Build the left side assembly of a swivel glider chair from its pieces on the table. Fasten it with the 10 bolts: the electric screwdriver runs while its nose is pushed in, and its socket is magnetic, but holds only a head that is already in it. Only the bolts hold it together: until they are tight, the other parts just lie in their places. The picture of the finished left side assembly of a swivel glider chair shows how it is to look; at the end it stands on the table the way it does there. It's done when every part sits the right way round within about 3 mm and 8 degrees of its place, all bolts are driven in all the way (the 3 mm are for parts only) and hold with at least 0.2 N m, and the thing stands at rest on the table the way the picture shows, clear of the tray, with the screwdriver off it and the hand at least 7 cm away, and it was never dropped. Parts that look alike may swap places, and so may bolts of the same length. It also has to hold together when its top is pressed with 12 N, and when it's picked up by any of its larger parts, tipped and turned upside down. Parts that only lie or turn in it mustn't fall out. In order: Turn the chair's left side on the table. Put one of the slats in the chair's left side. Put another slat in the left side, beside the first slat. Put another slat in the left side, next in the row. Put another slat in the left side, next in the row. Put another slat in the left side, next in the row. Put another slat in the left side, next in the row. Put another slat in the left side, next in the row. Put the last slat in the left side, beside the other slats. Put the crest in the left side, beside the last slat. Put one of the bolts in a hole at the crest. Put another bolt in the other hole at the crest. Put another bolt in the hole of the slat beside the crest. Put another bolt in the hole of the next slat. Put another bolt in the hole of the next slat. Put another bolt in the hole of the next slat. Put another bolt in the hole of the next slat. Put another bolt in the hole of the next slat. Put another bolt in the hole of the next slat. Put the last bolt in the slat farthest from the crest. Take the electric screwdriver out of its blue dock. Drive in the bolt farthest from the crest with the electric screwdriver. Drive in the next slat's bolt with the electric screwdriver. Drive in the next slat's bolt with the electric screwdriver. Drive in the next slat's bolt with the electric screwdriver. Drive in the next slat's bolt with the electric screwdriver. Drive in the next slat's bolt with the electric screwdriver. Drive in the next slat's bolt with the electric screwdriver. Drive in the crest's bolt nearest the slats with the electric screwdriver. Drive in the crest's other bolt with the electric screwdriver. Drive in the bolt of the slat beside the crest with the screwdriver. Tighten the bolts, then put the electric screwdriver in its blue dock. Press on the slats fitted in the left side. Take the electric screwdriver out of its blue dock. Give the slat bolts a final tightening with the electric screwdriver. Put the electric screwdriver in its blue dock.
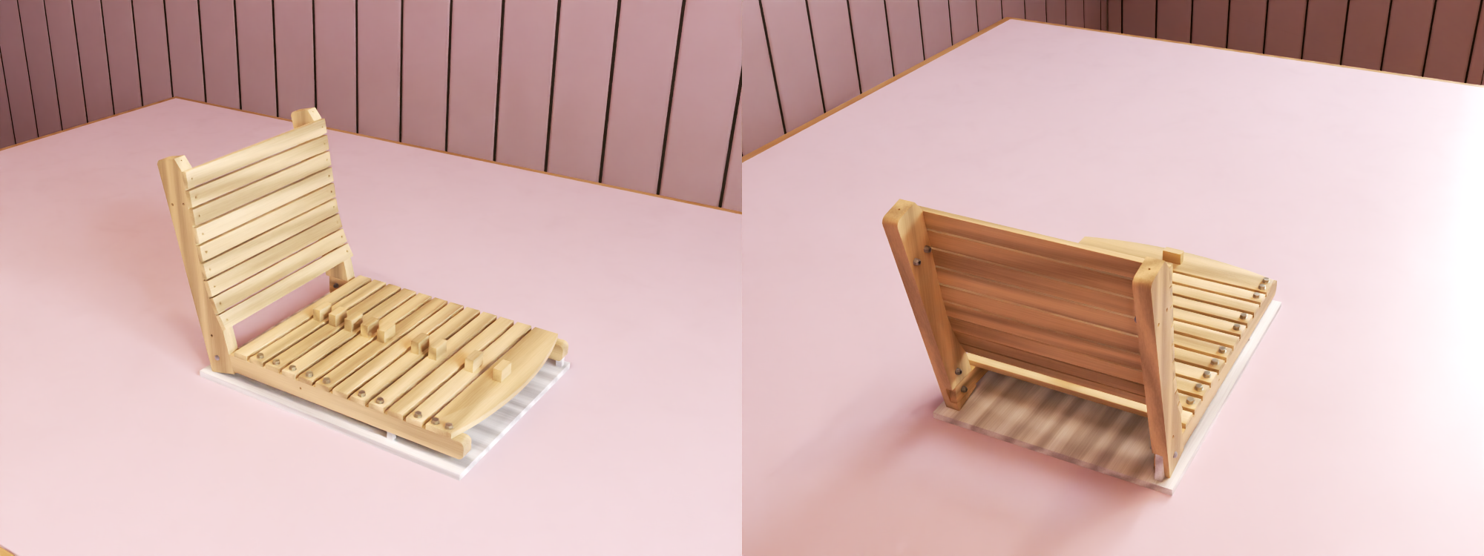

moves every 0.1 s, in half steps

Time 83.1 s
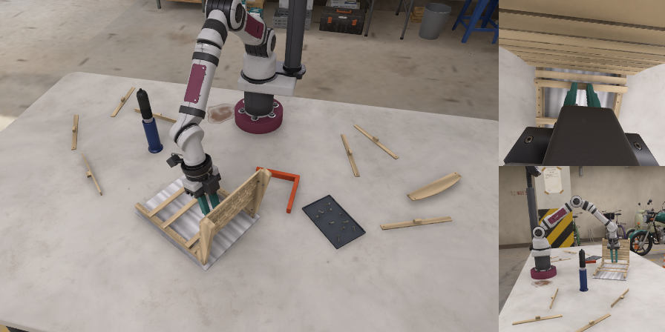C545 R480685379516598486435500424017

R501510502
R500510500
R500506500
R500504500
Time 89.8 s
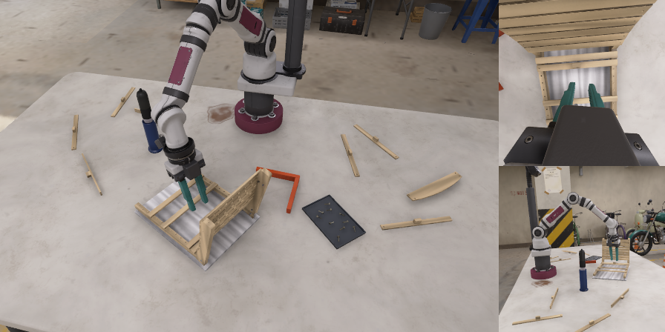C545 R469677386516598485421504439026

R406496556511540496500
R404500556509542496500
R405500558510542498500
R406500557510542498500
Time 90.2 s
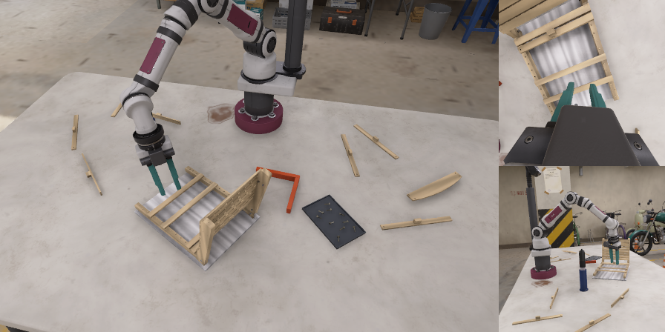C545 R449676398515598486407510465030

R406502557508540499500
R406502557508542499500
R407502559509542501500
R409504563509542501500
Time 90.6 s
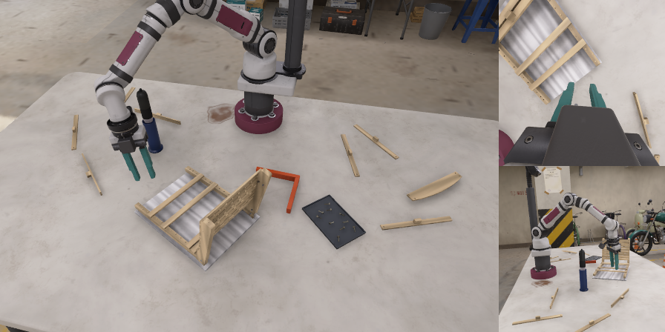C545 R431676410513598487401512494030

R410506567507542502500
R408508568506542504500
R411508569506542504500
R411508571506542504500
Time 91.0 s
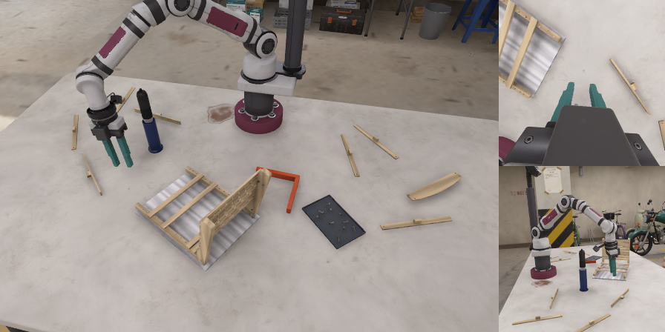C545 R413677424509599488403511524030

R411506571506542504500
R412504572504542505500
R412504572505542507500
R415504574503542507500
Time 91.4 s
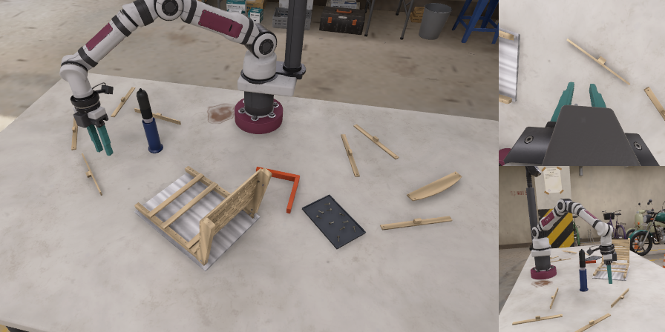C545 R395678438503599489414508551030

R415504574503542507500
R416502577501540508500
R419502578500540511500
R421502580500540511500
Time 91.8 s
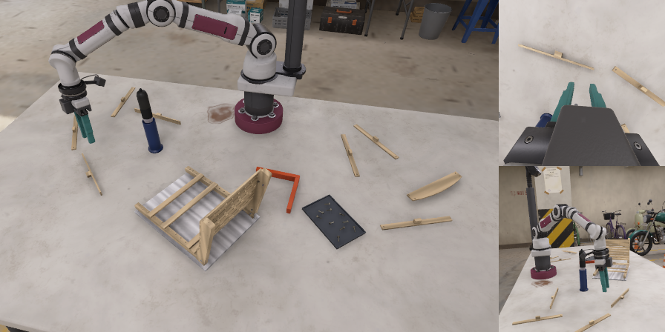C545 R379678454496599490432504573030

R422504581500540511500
R423504585499540513500
R426506586498538516500
R430514580498536516500
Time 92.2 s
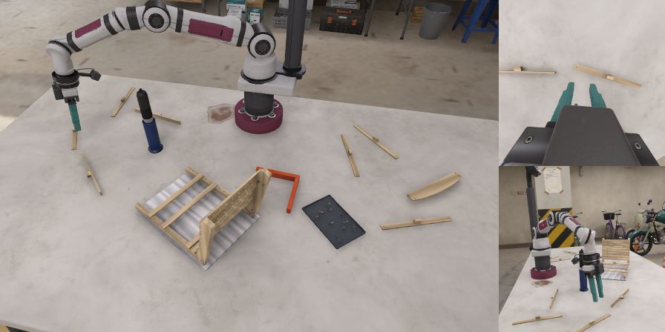C545 R364679471485599491455501589030

R440522568497532514500
R455524550498522511500
R472520532498514507500
R486512514
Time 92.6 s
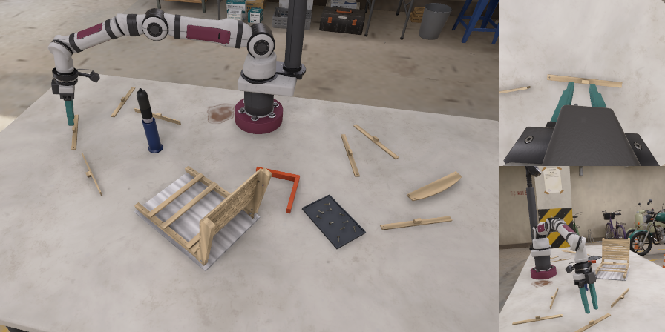C545 R355683482477597493471500596030

hold
R498500501
hold
hold
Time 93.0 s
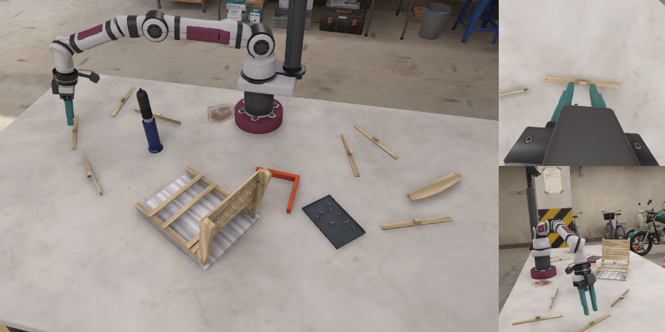C545 R354684482477597493471500596030

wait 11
R500502500
R498508501
R498516501
R496528501
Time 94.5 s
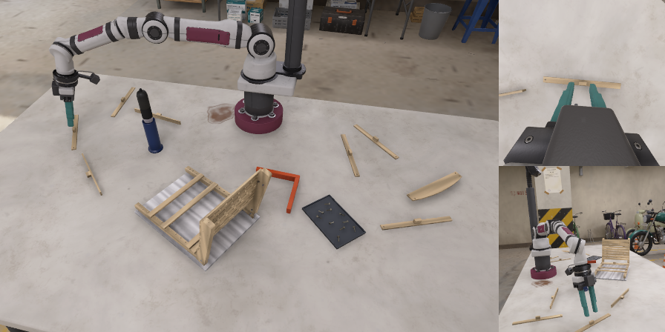C545 R354685482477597493471500596030

R494536502
R497534503
R498528501
R498520501
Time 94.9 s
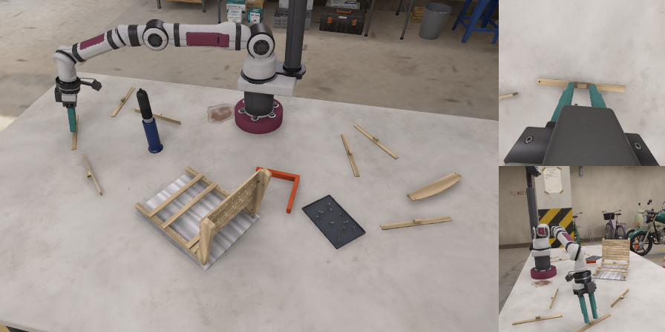C545 R353692483477597493471500596030

R500512500
R500504500
hold
hold
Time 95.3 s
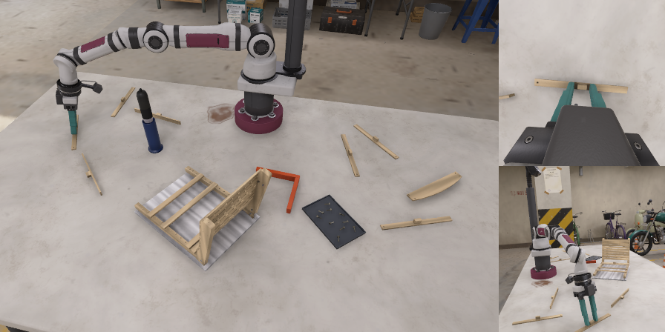C545 R353694483477597493471500596030

R500500500501500502484
hold
hold
hold
R500498500
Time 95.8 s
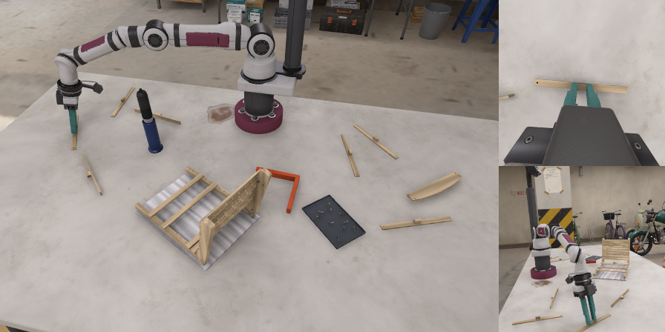C545 R353694483476597493471500596017

R498492501
R498484501
R500478500
R500476500
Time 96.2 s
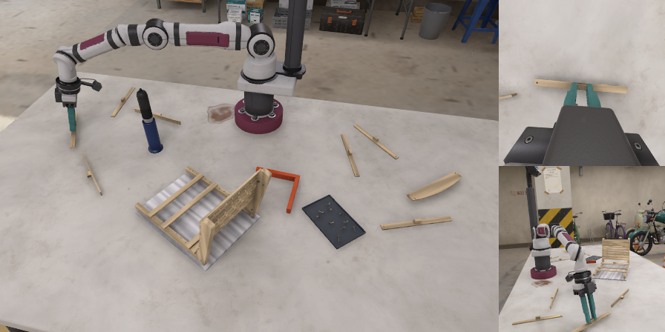C545 R353691483476597493471500596017

R500478500
R500486500
hold
hold
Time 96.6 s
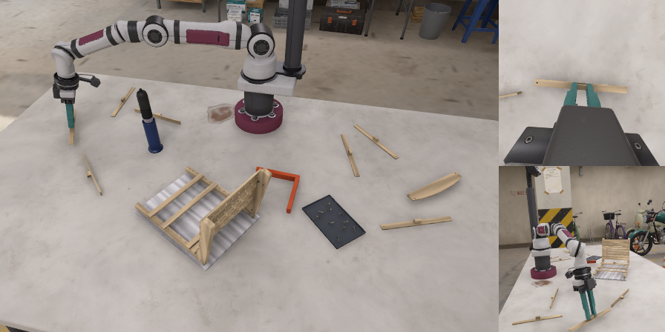C545 R353688483476597493471500596017

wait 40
R503494497499498498500
R511486489501492497500
R524476474503480497500
R545468455502468495500
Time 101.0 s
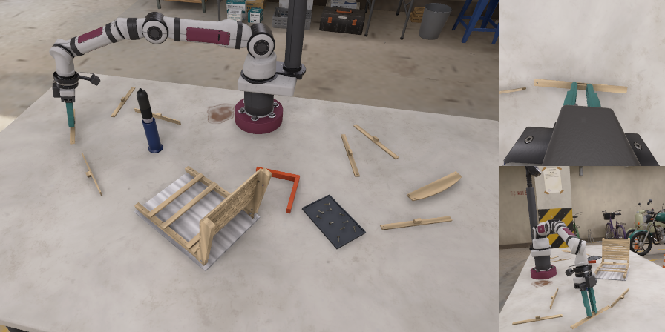C545 R355685480477597492465499594017

R563468441503460490500
R575474433504456488500
R579480427503454486500
R582486423501454487500
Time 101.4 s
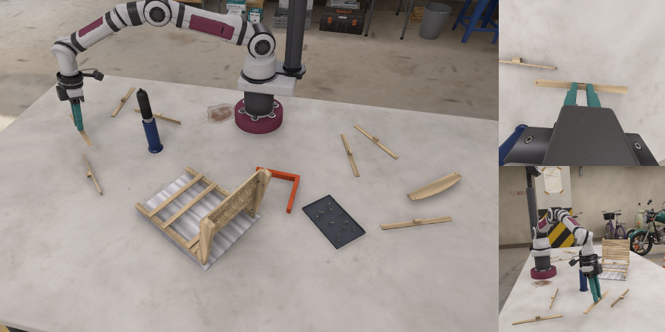C545 R369680467486598489439500579017

R582488423502454489500
R582490423501456491500
R582490423501456491500
R581492422501456491500
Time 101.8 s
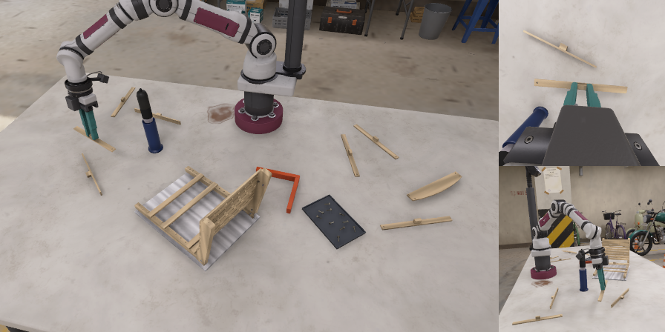C545 R385677452495599488418503557017

R583494421500456494500
R586494424500458494500
R588492428498458494500
R588492428498456494500
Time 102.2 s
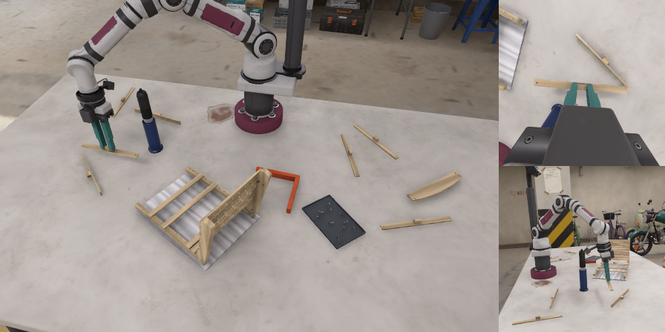C545 R402676436502599488405506530017

R589494429498458494500
R587496430498460494500
R587494430495460498500
R587492432495460498500
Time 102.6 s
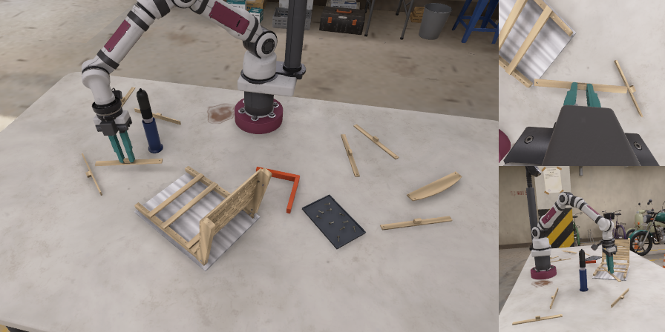C545 R420675422508599488400508501017

R588490434493460498500
R591492435494460500500
R593492434492462501500
R594494434492462501500
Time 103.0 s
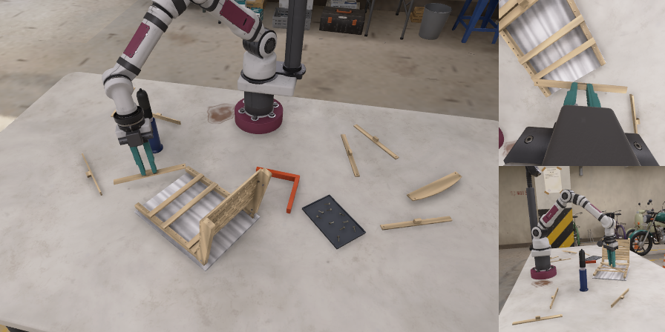C545 R438673409510599487404507474017

R593496434491462499500
R593500436489462500500
R594504438489462500500
R592508439491462499500
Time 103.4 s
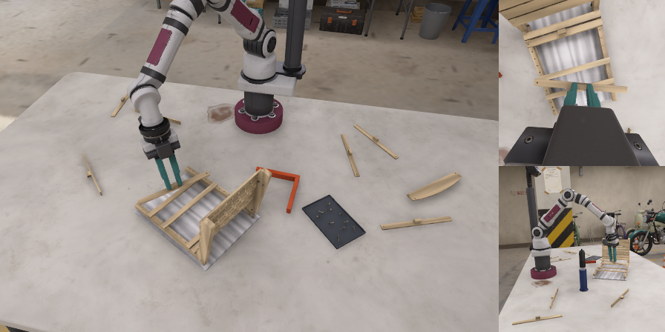C545 R457673396513598484414503449017

R590516440491462499500
R585524444491462499500
R574534452493468498500
R553542465495476498500
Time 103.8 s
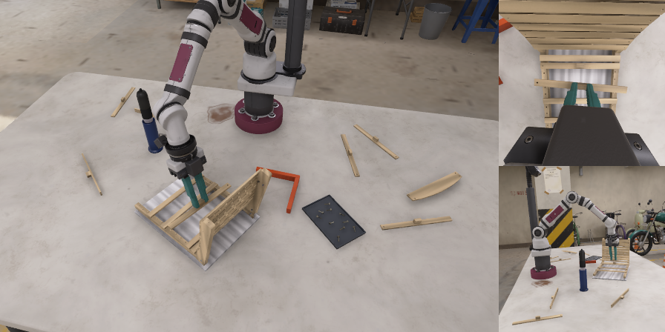C545 R474678385517597484430501429017

R531540480495486498500
R512530491
R501518497
hold
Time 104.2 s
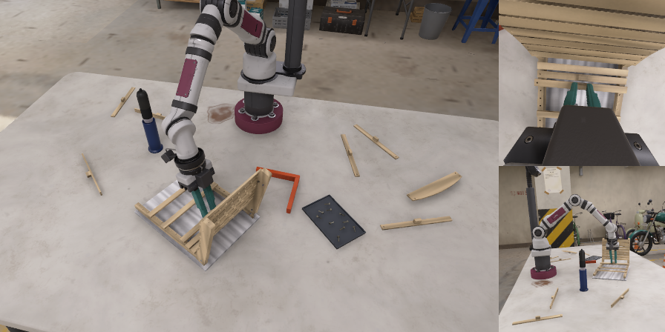C545 R477684382520597483435500424017

hold
hold
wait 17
R500502500
R500504500
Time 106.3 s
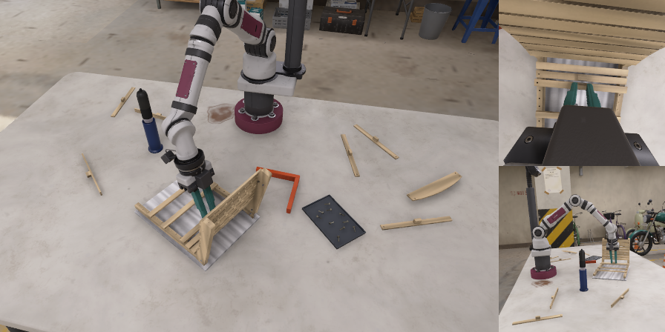C545 R477684382520597483435500424017

R500506500
R500508500
R498508501
R498506501
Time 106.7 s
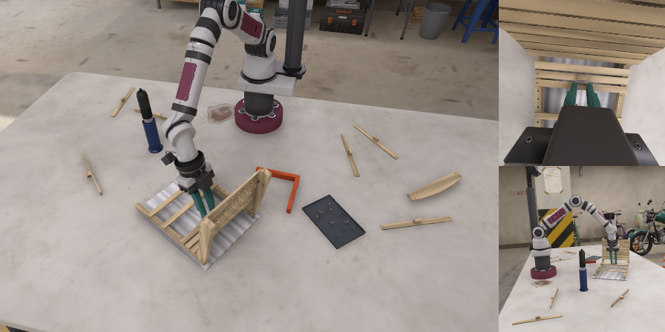C545 R477686382520597483435500424017

hold
R500502500501500502514
R500502500501500502509
hold
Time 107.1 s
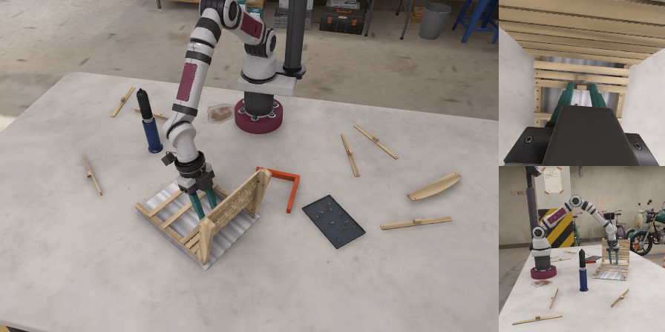C545 R477686382519597483435499424029

hold
hold
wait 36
R501492502500498500500
R503482503500496500500
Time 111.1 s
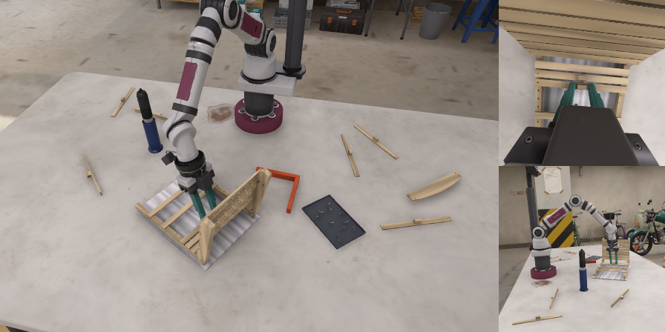C545 R477685383519597483435499424026

R513466512501490502500
R526454522502482506500
R548454541505470507500
R565462557505460509504
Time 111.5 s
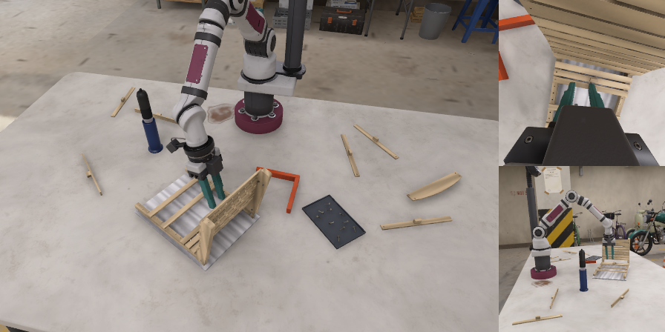C545 R484676389517598487448498415026

R578472562506454510500
R582480563506452510500
R588488556505450509500
R591494546505450509500
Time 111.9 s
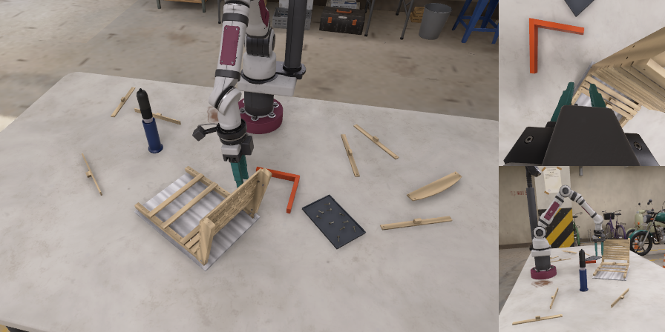C545 R501673400513599495479498402030

R598498531505448507500
R603500518502448506500
R605500507500448504500
R607500500500448504500
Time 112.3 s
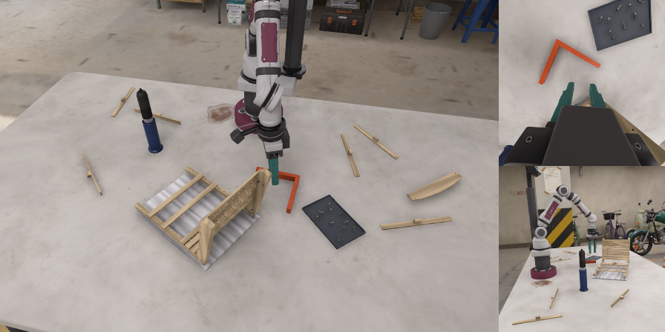C545 R521673403508600499515498401030

R607502489499448503500
R607504482497450503500
R607506478497450503500
R604508475496450501500
